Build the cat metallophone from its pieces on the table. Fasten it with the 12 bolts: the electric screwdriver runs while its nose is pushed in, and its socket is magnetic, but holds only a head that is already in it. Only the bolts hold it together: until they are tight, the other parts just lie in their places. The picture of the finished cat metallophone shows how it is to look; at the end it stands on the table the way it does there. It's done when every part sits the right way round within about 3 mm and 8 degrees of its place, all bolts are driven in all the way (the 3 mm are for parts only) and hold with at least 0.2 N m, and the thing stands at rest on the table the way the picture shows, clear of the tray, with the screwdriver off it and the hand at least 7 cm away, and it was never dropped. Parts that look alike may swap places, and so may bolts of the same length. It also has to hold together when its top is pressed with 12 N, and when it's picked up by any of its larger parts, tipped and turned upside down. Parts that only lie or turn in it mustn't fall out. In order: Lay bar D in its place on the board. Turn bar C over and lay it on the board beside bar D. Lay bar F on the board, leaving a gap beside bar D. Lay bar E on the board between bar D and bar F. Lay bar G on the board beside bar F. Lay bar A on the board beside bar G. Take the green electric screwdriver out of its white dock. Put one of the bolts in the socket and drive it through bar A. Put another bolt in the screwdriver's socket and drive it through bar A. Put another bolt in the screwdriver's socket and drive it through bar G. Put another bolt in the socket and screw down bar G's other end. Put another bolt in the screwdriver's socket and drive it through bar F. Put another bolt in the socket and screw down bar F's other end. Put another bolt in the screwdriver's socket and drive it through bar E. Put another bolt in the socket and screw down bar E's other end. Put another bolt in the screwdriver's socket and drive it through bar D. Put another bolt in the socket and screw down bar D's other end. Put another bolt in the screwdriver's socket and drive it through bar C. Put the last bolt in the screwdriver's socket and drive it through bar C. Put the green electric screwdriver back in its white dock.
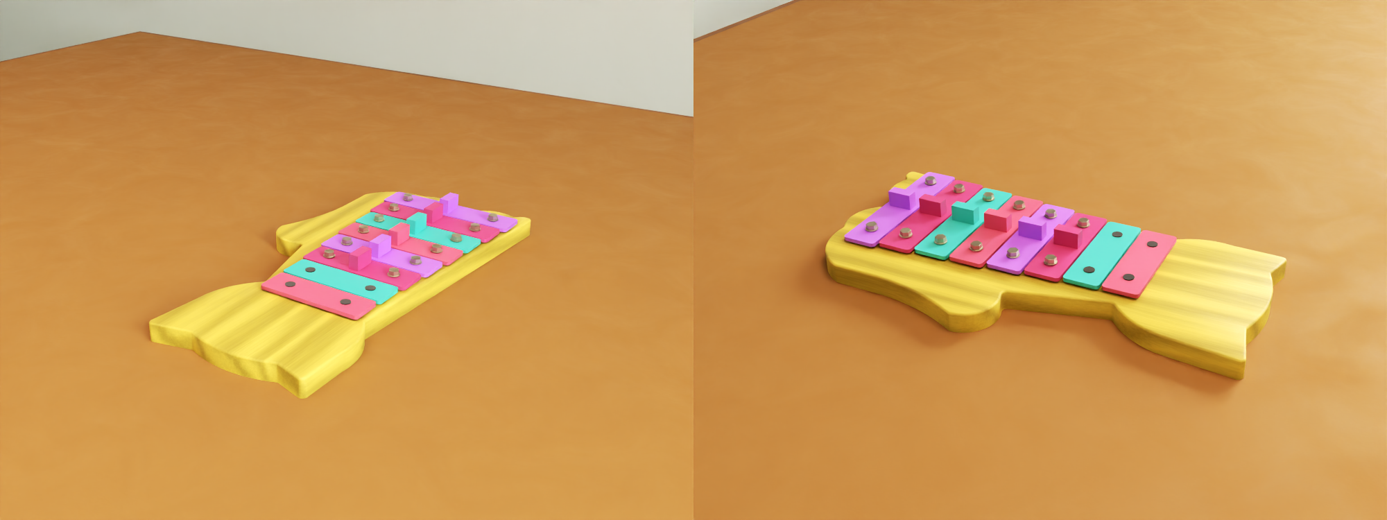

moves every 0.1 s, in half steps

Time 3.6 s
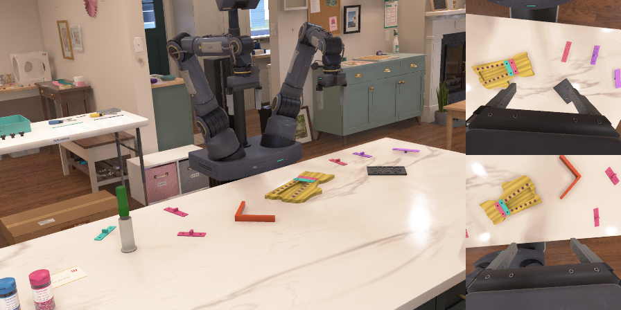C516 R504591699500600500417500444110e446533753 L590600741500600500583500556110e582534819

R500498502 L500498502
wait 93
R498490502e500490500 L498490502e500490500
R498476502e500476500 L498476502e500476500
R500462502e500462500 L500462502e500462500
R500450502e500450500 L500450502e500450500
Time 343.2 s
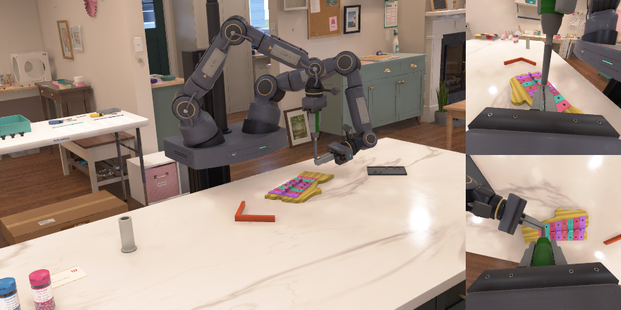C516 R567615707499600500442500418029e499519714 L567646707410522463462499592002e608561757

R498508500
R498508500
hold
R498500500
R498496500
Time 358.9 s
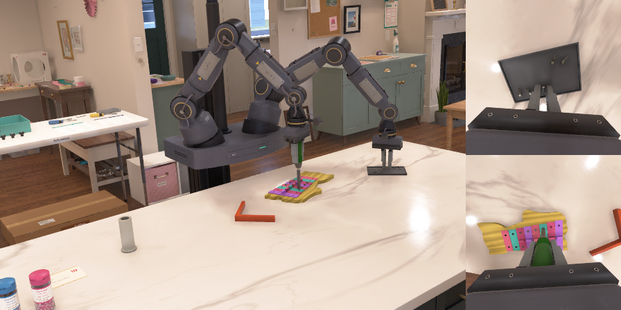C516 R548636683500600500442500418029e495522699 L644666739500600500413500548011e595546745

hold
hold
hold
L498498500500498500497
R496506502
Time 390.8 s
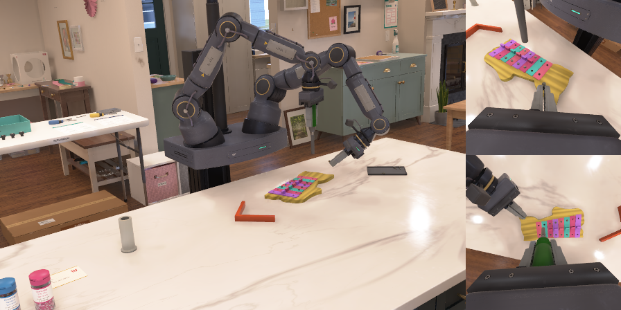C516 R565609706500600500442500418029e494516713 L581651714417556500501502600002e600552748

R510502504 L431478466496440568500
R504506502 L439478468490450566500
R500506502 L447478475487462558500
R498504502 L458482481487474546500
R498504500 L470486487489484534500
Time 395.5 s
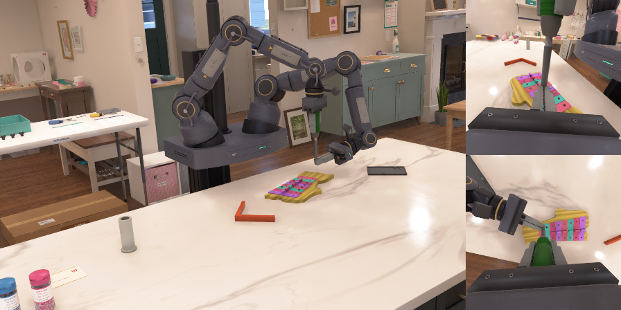C516 R567615707499600501442500418029e499519713 L567645706410521462462500592002e608561759

R498500500
hold
hold
hold
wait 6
L498496500500500500514
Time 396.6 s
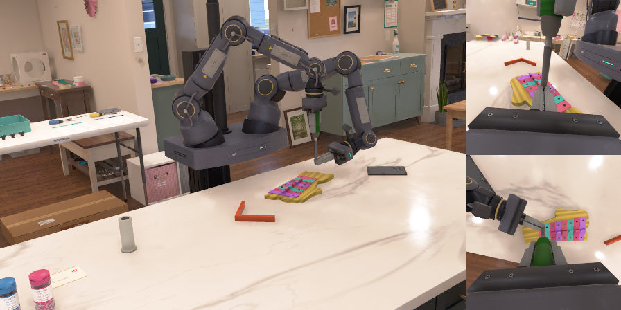C516 R567615707499600501442500418029e498519713 L567645706410521462462500592002e608562759

L498496500500500500509
hold
hold
hold
hold
R496496500 L500498502
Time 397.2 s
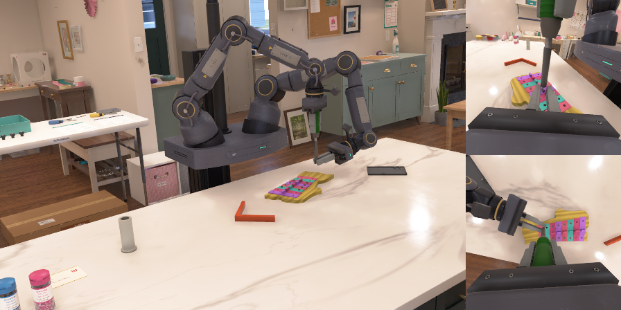C516 R567615706500600500442500418029e498519713 L567645706410521463462499592011e608561759

R494496498 L506500504
R488494496 L516500508500502496500
R478490491 L528500515504506488500
R464490485 L540502519507512476500
R451496477 L549504521509518464500
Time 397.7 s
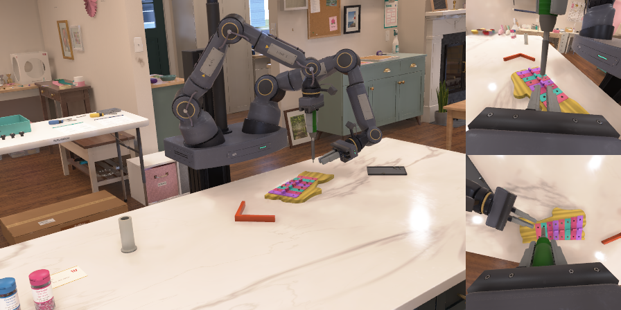C516 R563614704500600500442500418029e495517712 L574646709410530467466501594011e607558759

R437504468 L559506525511528452500
R425510462 L563506528511542442500
R417518458 L565508528506552438500
R413526456 L567508528500560438500
R419532460 L567510526495566444500
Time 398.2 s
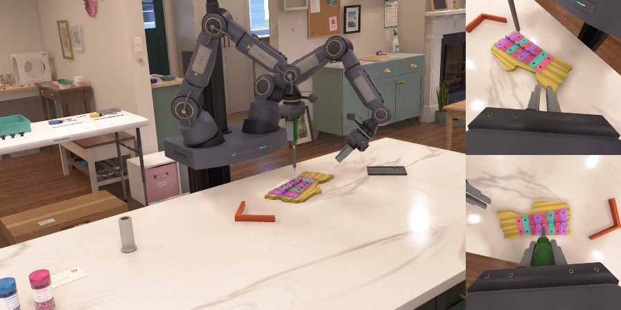C516 R543619694500600500442500418029e482512706 L591648716432574503507503600011e597544751

R431534466 L565508522489572452500
R445534473 L564510518485576458500
R462530481 L558510515481576464500
R478524489 L556512515479578471500
R490514498 L554510515479580477500
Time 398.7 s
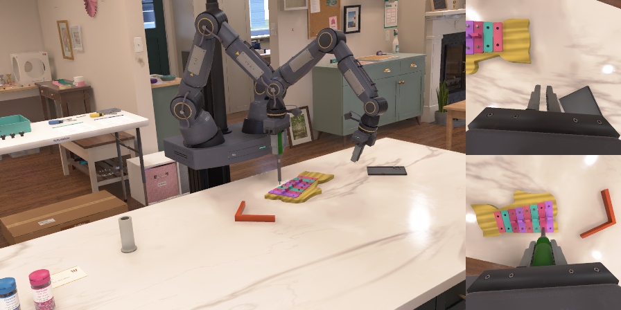C516 R531628687500600500442500418029e479512701 L609651721475594522571503570011e590536749

R496506502 L550512513476580481500
L546510509476580487500
L544512509478582493500
L544512507480584496500
L540514507484582500500
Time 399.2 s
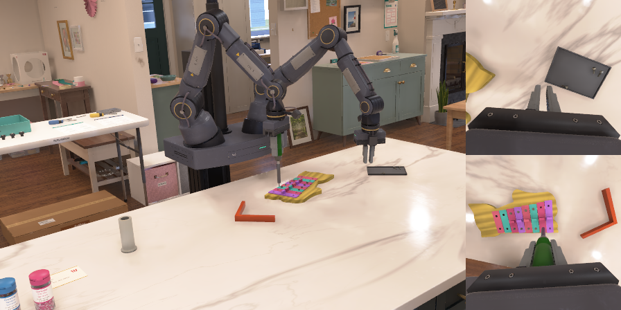C516 R530629687500600500442500418029e479512701 L622655724499600509600502498011e594535758

L538514507486582502500
L534516509488578502500
L526518507492566502500
L520520504496550502500
L514520504498534500500
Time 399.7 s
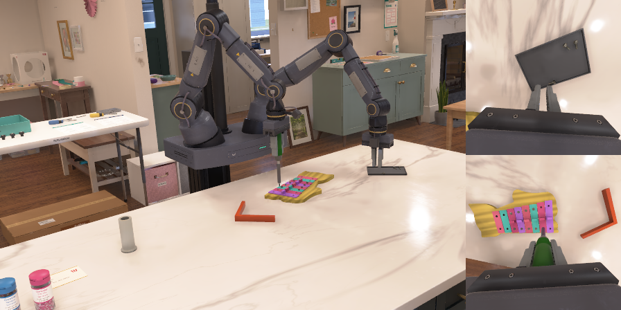C516 R530629687500600500442500418029e479512701 L631660725499600501578501437011e602542768

L506516502498518500500
L500510502498506500500
L498506502
hold
hold
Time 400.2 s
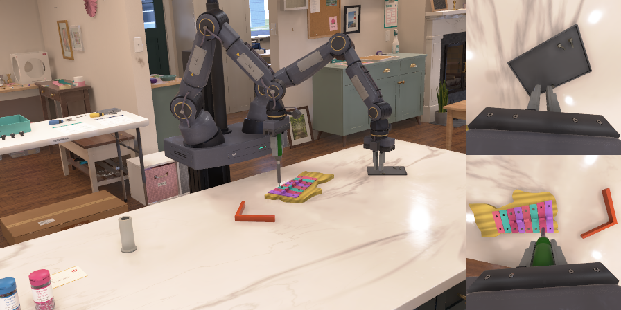C516 R530629687500600500442500418029e479512701 L632663726499600499572500431011e604544768

hold
hold
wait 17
R498500502
R496502504
R492506506
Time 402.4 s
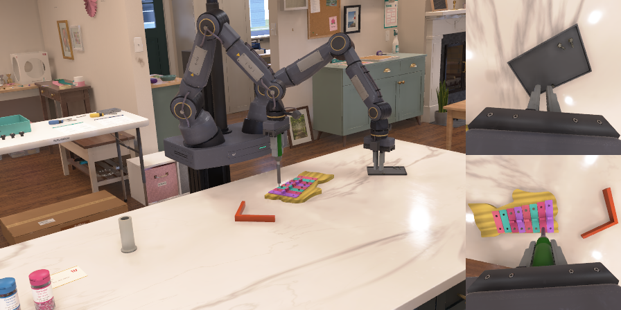C516 R530630687500600500442500418029e480512701 L632663726499600499572500431011e604544768

R492506506
R494506504
R494506504
R494506502
R494506502
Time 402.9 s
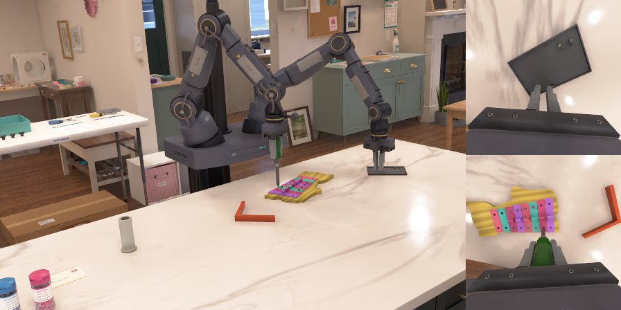C516 R529632688500600500442500418029e481513701 L632663726499600499572500431011e604544768

R496506502
R498506502
R498508502
R496508502
R496506502
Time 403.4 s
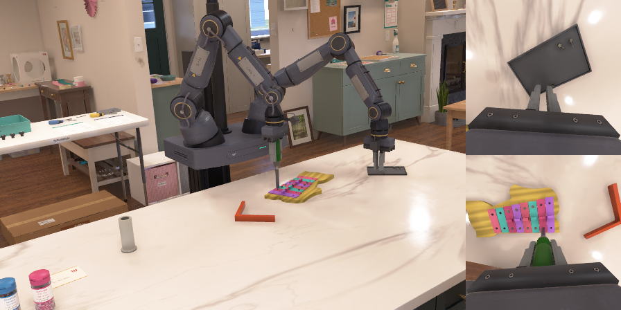C516 R529635689500600500442500418029e483514701 L632663726499600499572500431011e604544768

R498504500
R498498500
hold
hold
hold
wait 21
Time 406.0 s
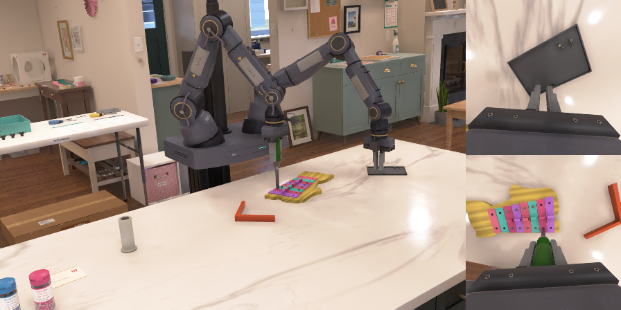C516 R529635689500600500442500418029e483514701 L632663726499600499572500431011e604544768

L498494500
L498488500
L500480502500496500500
L502472506500492500540
L508464510500484500540
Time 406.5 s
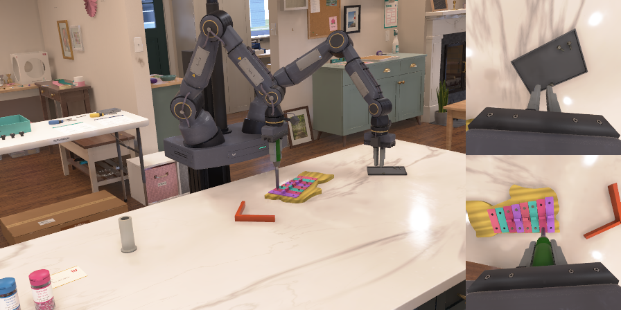C516 R529635689500600500442500418029e483514701 L633658727499600499575500434011e603542770

L518458516500474500540
L523460523500462500540
L527464529500454500540
L527470529500452500540
L523478525500458500540
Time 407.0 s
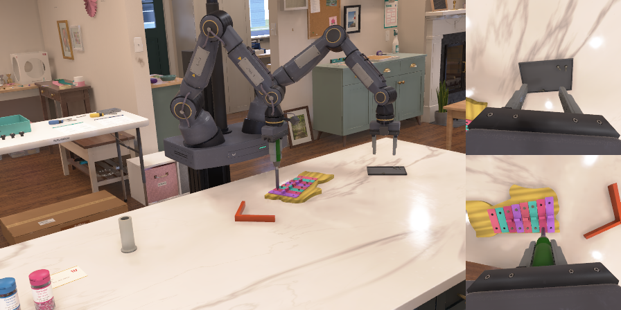C516 R529635689500600500442500418029e483514701 L640649733499600499595500468071e600537774

L517486520500470500540
L512490516500480500531
L506494510500488498500
hold
hold
hold
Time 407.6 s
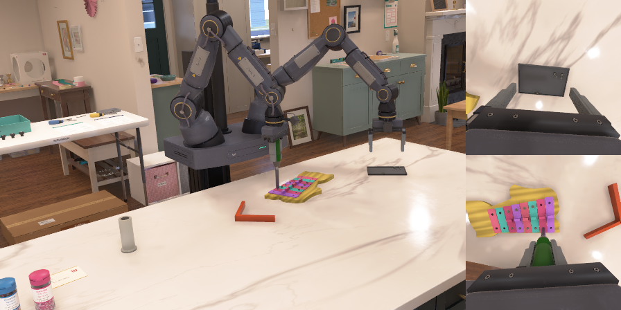C516 R529635689500600500442500418029e483514701 L643648736500600499598500481110e599536775

hold
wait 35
L498498500500504500460
L496498498500514500460
L492502494500528500460
L486506488500544500460
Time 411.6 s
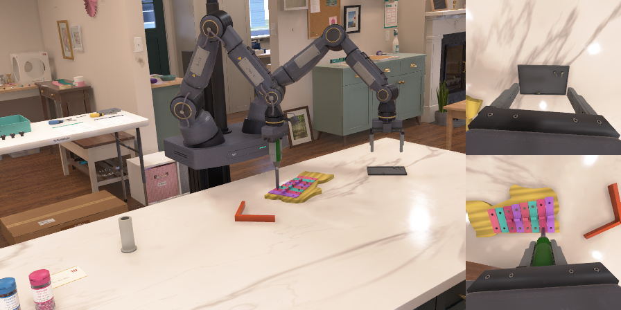C516 R529635689500600500442500418029e483514701 L642648735500600499595500470093e600536775

L484508484500558500460
L483510480500572500460
L481512480500580500460
L481516480500584500460
L481518478500584500465
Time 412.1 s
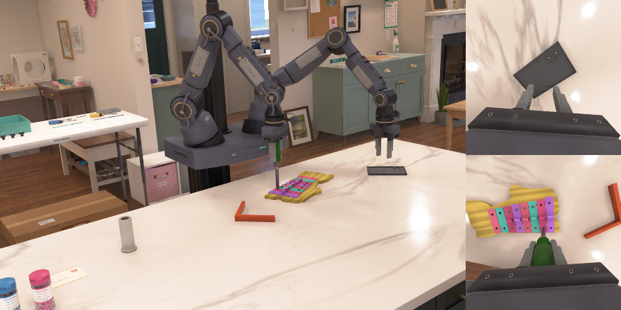C516 R529635689500600500442500418029e483514701 L638652730499600499554500416032e603540776

L479520477500584498500
L481522480500580498500
L482524484500568500500
L488524488500548500500
L492524492498534500500
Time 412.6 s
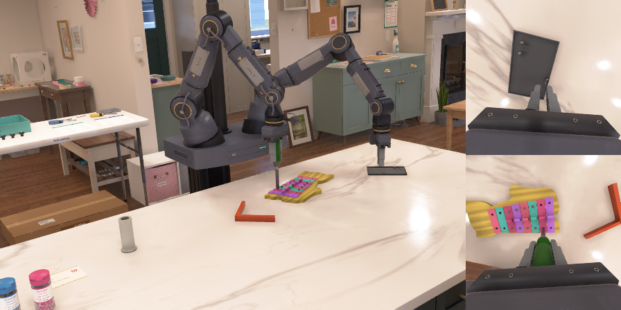C516 R529635689500600500442500418029e483514701 L634659725499600500490500400012e606546774

L494518494498520500500
L496514498
L498506500
hold
hold
hold
